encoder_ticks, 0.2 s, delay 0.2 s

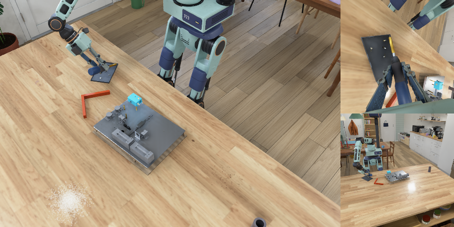R joints 30 71 8 68 9 73 -68, 489 -125 824, -33 48 -81, -51 63 58, 29. Torso joints 426. Base. Camera 1014 911 1765, -45 -48 -75, -72 69 0
2389,2852,2145,2821,2155,2880,1271,29,426,0,0,2048

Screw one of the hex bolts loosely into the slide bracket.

2408,2821,2147,2837,2178,2885,1296,1,426,0,0,2048
